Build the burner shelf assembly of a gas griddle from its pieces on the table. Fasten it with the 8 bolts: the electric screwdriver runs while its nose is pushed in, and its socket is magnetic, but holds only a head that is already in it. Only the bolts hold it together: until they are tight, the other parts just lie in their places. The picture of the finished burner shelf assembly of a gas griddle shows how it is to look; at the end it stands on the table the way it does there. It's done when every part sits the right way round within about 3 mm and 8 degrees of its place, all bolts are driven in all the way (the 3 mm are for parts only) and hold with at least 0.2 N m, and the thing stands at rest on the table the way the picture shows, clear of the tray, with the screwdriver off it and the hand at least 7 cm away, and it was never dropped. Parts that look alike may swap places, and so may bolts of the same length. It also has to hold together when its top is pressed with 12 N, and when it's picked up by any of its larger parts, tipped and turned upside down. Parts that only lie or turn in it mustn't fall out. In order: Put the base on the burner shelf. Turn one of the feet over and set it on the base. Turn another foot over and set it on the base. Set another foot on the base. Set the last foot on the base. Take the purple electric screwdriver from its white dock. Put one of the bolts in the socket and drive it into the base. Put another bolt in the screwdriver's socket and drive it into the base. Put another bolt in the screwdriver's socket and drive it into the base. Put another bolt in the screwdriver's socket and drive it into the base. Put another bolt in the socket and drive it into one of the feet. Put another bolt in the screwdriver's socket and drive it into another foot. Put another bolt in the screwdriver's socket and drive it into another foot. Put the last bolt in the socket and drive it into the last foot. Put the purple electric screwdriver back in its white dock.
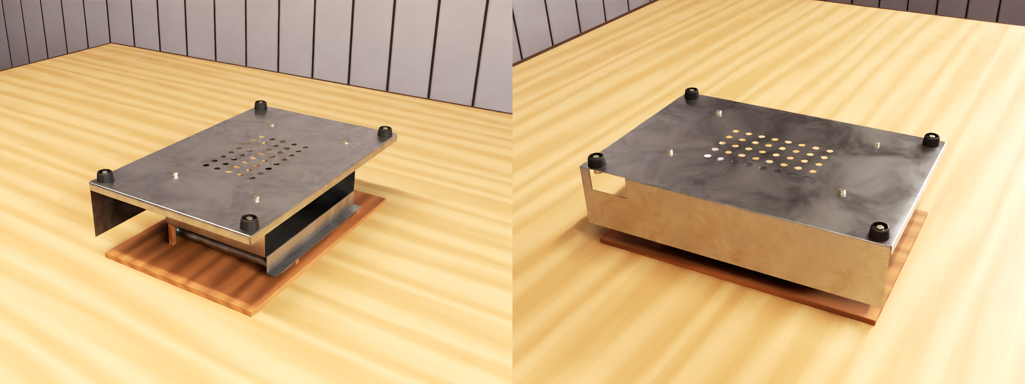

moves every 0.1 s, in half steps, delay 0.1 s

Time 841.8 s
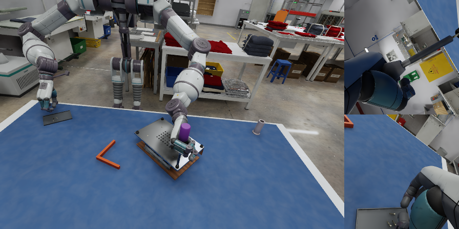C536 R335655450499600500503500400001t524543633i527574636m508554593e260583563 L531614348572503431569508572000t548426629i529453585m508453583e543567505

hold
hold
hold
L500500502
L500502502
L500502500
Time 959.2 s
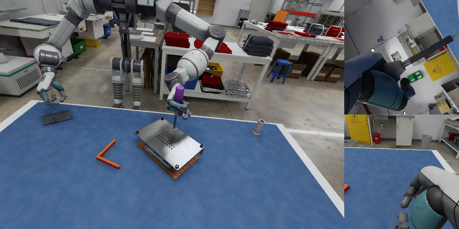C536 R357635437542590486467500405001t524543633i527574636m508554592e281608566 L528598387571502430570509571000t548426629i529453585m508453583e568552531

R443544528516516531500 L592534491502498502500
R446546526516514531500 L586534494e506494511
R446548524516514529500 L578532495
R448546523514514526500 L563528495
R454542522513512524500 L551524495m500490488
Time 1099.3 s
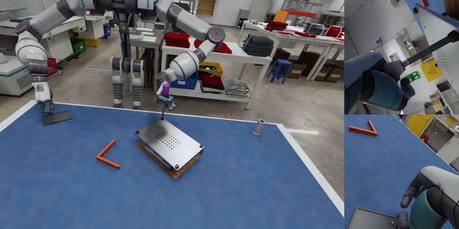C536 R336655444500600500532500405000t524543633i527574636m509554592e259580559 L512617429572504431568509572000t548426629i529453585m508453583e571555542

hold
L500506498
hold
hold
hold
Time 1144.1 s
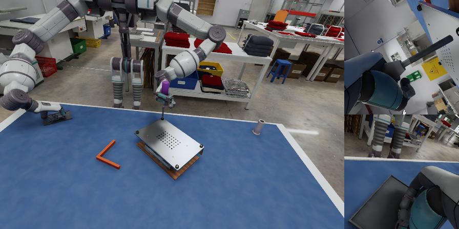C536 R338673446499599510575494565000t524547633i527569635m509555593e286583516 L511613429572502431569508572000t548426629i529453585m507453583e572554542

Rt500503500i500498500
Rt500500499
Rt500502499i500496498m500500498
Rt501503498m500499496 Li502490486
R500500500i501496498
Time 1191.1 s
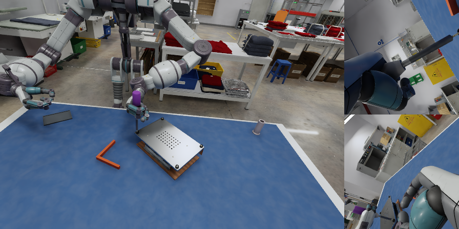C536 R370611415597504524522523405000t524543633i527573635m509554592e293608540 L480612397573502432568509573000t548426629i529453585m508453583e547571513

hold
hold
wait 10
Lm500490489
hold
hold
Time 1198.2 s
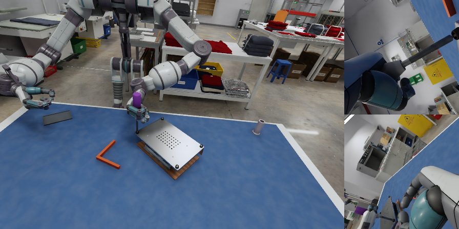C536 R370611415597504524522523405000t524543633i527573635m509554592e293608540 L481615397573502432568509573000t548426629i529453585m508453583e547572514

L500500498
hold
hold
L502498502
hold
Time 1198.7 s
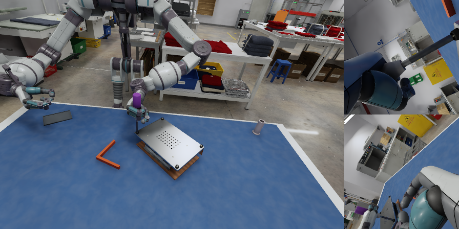C536 R370611415597504524522523405000t524543633i527573635m509554592e293608540 L481615397573502431568509573000t548426629i529453585m508453583e547572514

L500498502m501490490
hold
L498498500
hold
L498498498
L500498498e501492496
L502500498m500490489
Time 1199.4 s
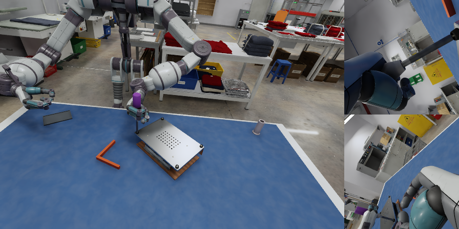C536 R370611415597504524523523405000t524543633i527573635m509554592e293608540 L481615397573502432568509573000t548426629i529453585m508453583e547572514

L504500501
L504502503
R500500500 L501500504
hold
L496500501
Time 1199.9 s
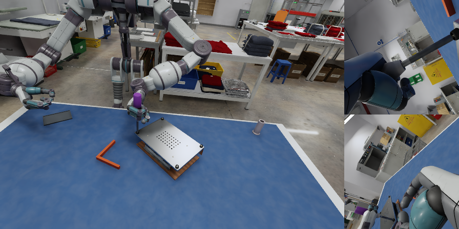C536 R370611416597504524523523405000t524543633i527573635m509554592e294608540 L481615397573502432568509573000t548426629i529453585m508453583e547571513

L496500499
L496500497
L499498496
L501498496
hold
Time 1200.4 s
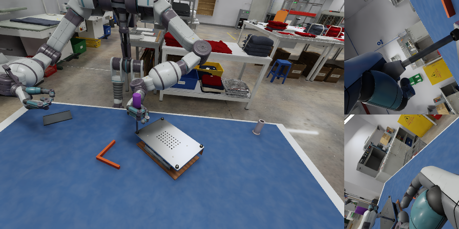C536 R370611415597504524523523405000t524543633i527573635m509554592e294608540 L481615397573502431568509573000t548426629i529453585m508453583e547572513

L502498502
hold
hold
hold
Li501490486
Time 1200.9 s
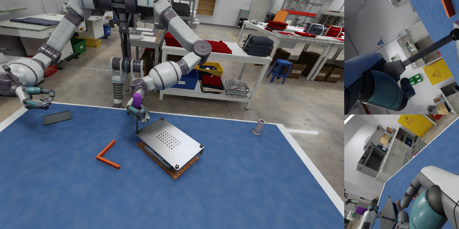C536 R370611415597504524522523405000t524543633i527573635m509554592e293608540 L481615397573502431568509573000t548426629i529453585m508453583e547572513

L500500500m500490490
hold
hold
hold
hold
hold
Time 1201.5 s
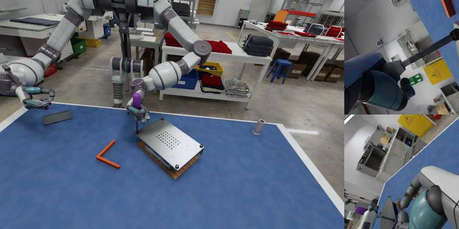C536 R370611415597504524523523405000t524543633i527573635m509554592e293608540 L481615397573502432568509573000t548426629i529453585m507453583e547572513

Lm500490489
hold
Li502490487
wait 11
L502502498
L502504498
L502506498
L502506498
L502506498
hold
hold
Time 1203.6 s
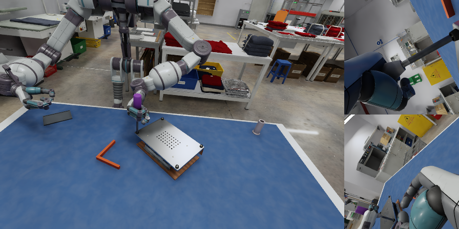C536 R370611416597504524523523405000t524543633i527573635m509554592e294608540 L481616397573503432568510573000t548426629i529453585m507453583e547572514

hold
hold
L500504498
L500506498
hold
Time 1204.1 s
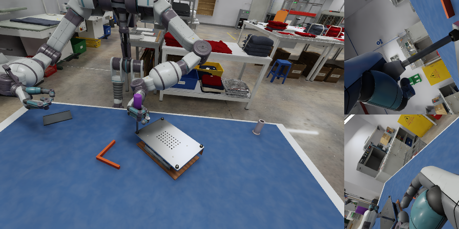C536 R370611416597504524523523405000t524543633i527573635m509554592e294608540 L481616397573504432568510573000t548426629i529453585m507453583e547572514

hold
hold
hold
L500506500
Lm501490489
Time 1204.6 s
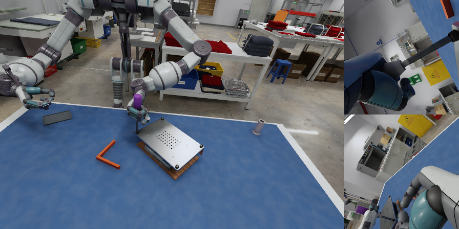C536 R370611416597504524523523405000t524543633i527573635m509554592e294608540 L481616397573504432568509573000t548426629i529453585m507453583e547572513

hold
hold
hold
hold
L500506500
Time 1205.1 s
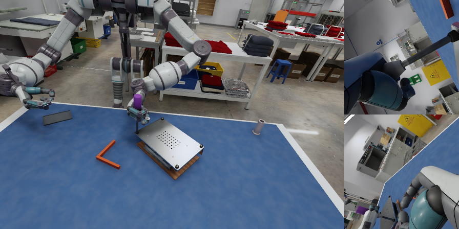C536 R370611416597504524523523405000t524543633i527573635m509554592e294608540 L481617397573504432568509573000t548426629i529453585m508453583e547572514

Lm500490489
L502506500
hold
L500506500
hold
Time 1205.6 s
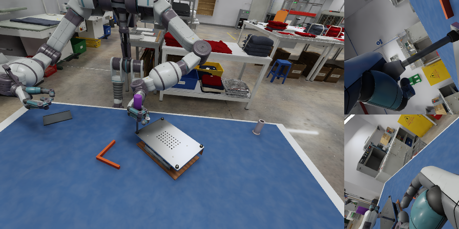C536 R370611416597504524522523405000t524543633i527573635m509554592e293608540 L481617397573504432568510573000t548426629i529453585m508453583e547572514

L500508500
hold
hold
L500506498
hold
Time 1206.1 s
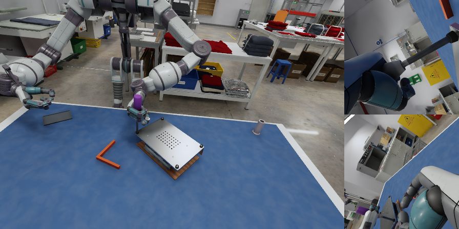C536 R370611416597504524523523405000t524543633i527573635m509554592e294608540 L481617397573504432568510573000t548426629i529453585m508453583e547572514

hold
L502506500
L502508500
hold
hold
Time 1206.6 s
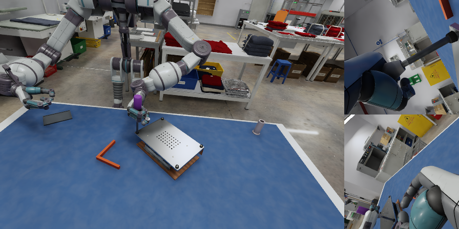C536 R370611416597504524523523405000t524543633i527573635m509554592e293608540 L481617397573504432568510573000t548426629i529453585m508453583e547572514

L500506500
hold
hold
hold
hold
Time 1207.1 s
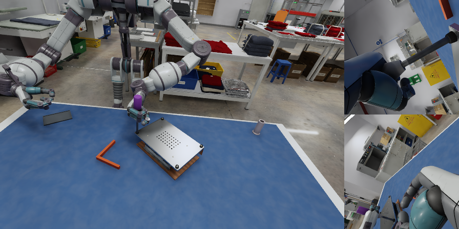C536 R370611416597504524523523405000t524543633i527573635m509554592e293608540 L481618397573504432568510573000t548426629i529453585m508453583e547572514

hold
hold
hold
hold
hold
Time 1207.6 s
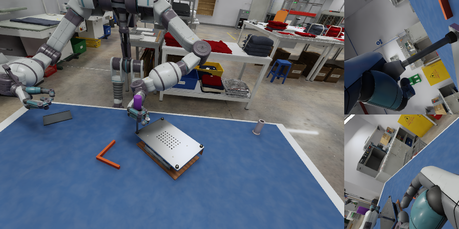C536 R370611416597504524523523405000t524543633i527573635m509554592e293608540 L481618397573504432568510573000t548426629i529453585m508453583e547572514

Li502490487
hold
hold
L500504500
hold
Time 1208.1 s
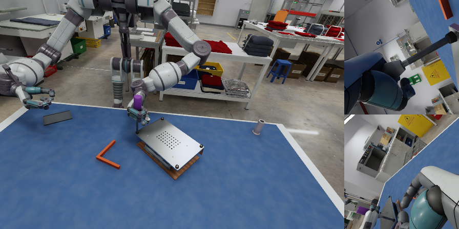C536 R370611416597504524523523405000t524543633i527573635m509554592e293608540 L481618397573504432568510573000t548426629i529453585m508453583e547572514

hold
hold
hold
hold
hold
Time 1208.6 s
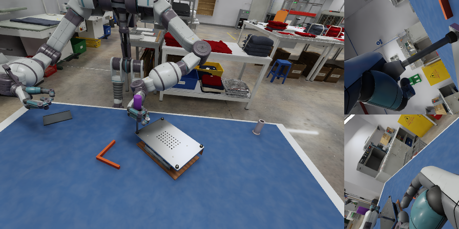C536 R370611416597504524523523405000t524543633i527573635m509554592e293608540 L481617397573504432568509573000t548426629i529453585m508453583e547572514

hold
hold
hold
Lm500489490
hold
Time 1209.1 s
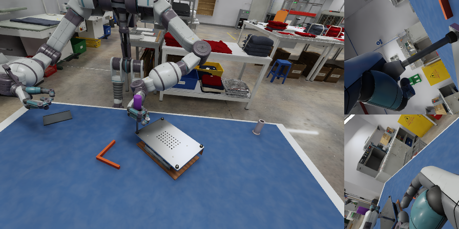C536 R370611416597504524523523405000t524543633i527573635m509554592e293608540 L481617397573504432568509573000t548426629i529453585m508453583e547572514

hold
hold
hold
hold
hold
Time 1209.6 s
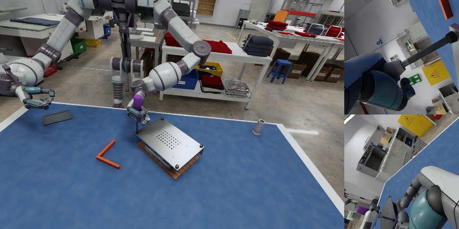C536 R370611416597504524523523405000t524543633i527573635m509554592e293608540 L481617397573504432568510573000t548426629i529453585m507453583e547572514

L500502500
L498500502m501490489
L498498502
L498498502i501490487
L497498504
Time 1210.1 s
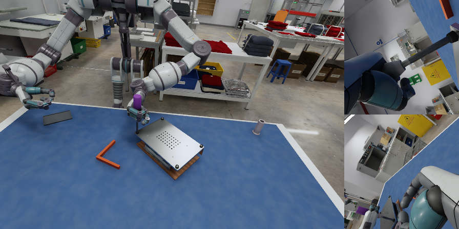C536 R370611415597504524523523405000t524543633i527573635m509554592e293608540 L481617397573503432568509573000t548426629i529453585m508453583e547572514

L497498504
L498494502
L498492500
L498490500
L500488500i502490487
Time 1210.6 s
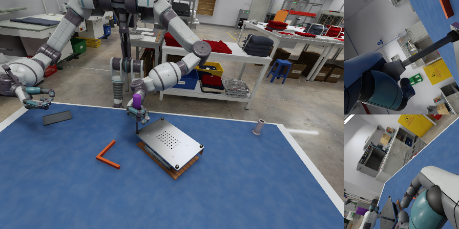C536 R370611415597504524522523405000t524543633i527573635m509554592e293608540 L481616397573502431568509573000t548426629i529453585m508453583e547573514

L502490502
L500490502e507488497
L500490502m500490489
L500492500
L500496500
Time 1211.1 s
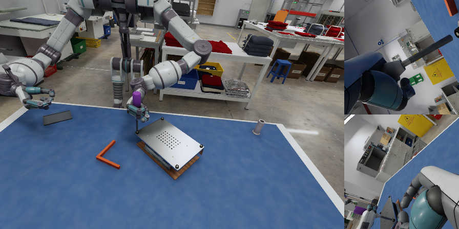C536 R370611415597504524523523405000t524543633i527573635m509554592e293608540 L481613397573501431568509573000t548426629i529453585m508453583e547571513

L500496500
L500498502
hold
hold
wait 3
Li501490487
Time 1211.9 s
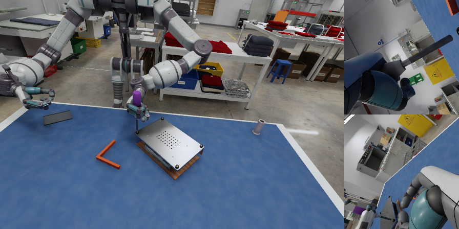C536 R370611415597504524522523405000t524543633i527573635m509554592e293608540 L481612397573502432568509573000t548426629i529453585m508453583e548570513

Lm500490490
hold
hold
hold
hold
Lm500490489
Li502490487
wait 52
Lm501490489
hold
hold
Lm500490489
hold
hold
Li501490486
hold
hold
hold
hold
hold
hold
hold
hold
hold
hold
Li502490487
Lm500490489
hold
hold
hold
hold
hold
hold
hold
hold
hold
hold
hold
hold
hold
hold
hold
hold
hold
hold
hold
hold
hold
hold
hold
hold
hold
hold
hold
hold
hold
Li501490486
hold
hold
hold
hold
hold
hold
hold
Li502490487
hold
hold
hold
hold
hold
hold
hold
hold
hold
hold
hold
hold
hold
hold
hold
hold
hold
hold
hold
hold
hold
hold
hold
hold
hold
hold
hold
hold
hold
hold
hold
hold
hold
hold
hold
hold
hold
hold
hold
hold
hold
hold
hold
hold
hold
L500482500
L500460500
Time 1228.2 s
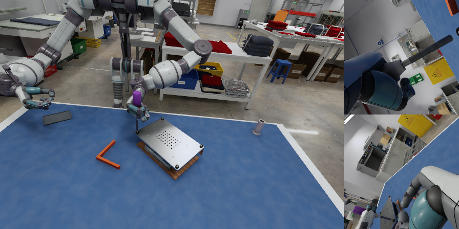C536 R370611415597504524522523405000t524543633i527573635m509554592e293608540 L481613397573502432568509573000t548426629i529453585m508453583e548570513

L500440500
L500436500502500502500
L500450502e512474498
L500476500502500502500
hold
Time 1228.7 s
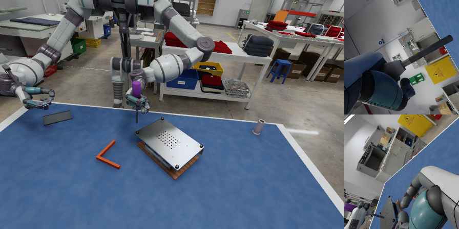C536 R370611415597504524523523405000t524543633i527573635m509554592e293608540 L481600398573502431568509572000t548426629i529453585m508453583e551565513

L500500500
hold
hold
hold
L500498500502500502500 B500502502
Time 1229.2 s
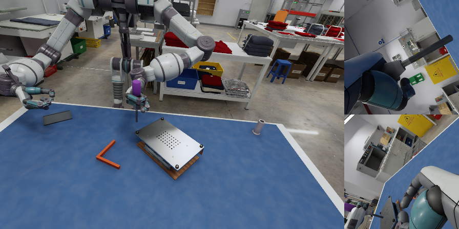C536 R370611415597504524523523405000t524543633i527573635m509554592e293608540 L481600397573502431568509573000t548426629i529453585m508453583e551565513

Li501490487 B500505504
B500509507
L504500501 B499513509
B499517512
B499520515
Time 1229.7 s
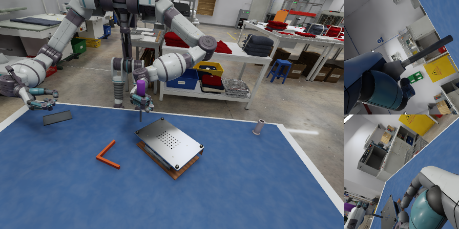C536 R376611415597504526524523406000t524543633i527573635m509554592e298608538 L487600399574503433567509574000t548426629i529453585m508453583e555565516

B499522518
B499525520
B498528521
B498531523
B498533525
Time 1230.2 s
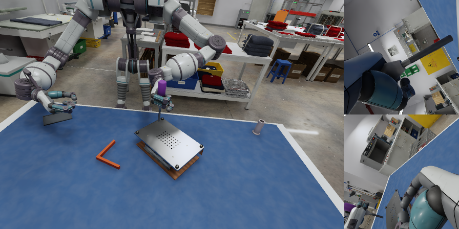C536 R399611413595504532530523408000t524543633i527573635m509554592e313608531 L511600404578503438562509578000t548426629i529453585m508453583e572565525

B498535527
B498537528
B498538530
Li502490487 B498539530
B497540531
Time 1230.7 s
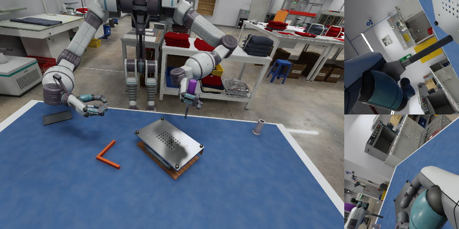C536 R435611413591504541539523411000t524543633i527573635m509554592e338608522 L548600415584503446554509584000t548426629i529453585m508453583e596565542

B497541531
B497541531
B498540531
B498539530
B498539530
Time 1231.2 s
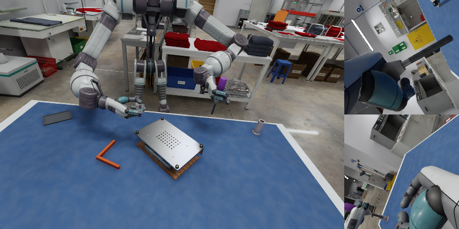C536 R476611418586504551549523416000t524543633i527573635m509554592e367608515 L587600433589503455544509589000t548426629i529453585m508453583e621565564

B497538529
B497536528
B498534526
B498532524
B499530522
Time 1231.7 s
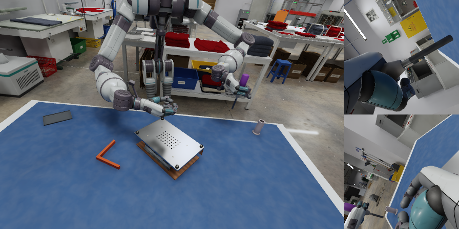C536 R513611426580504560558523422000t524543633i527573635m509554592e394608512 L622600453594503465535509593000t548426629i529453585m508453583e641565587

B499527521
B499524519
B499521516
B499517513
B499514511
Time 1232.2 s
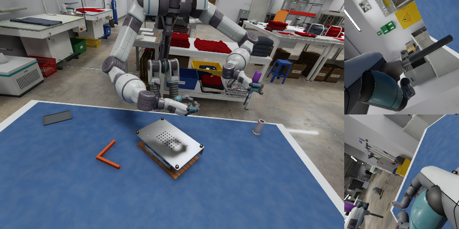C536 R538611434575504566563523426000t524543633i527573635m509554592e413608511 L645600469596503472528509596000t548426629i529453585m508453583e654565604

B499511508
B500507505
B500503503
hold
Lm501490490
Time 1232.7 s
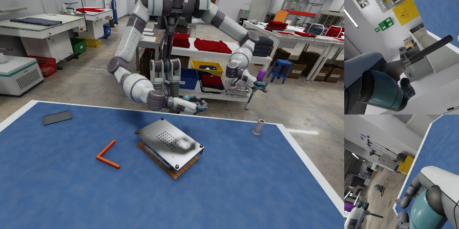C536 R547611438574504567565523428000t524543633i527573635m509554592e420608511 L653600475597503474525509596000t548426629i529453585m508453583e659565610

hold
hold
hold
hold
hold
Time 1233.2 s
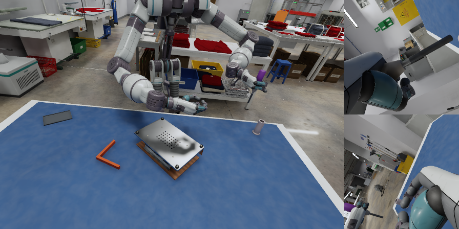C536 R546611438574504567565523428000t524543633i527573635m509554592e420608511 L652600475597503475525509596000t548426629i529453585m508453583e659565610

Lm500490489
hold
hold
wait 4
L506496489500504500500
L516494472502508500500
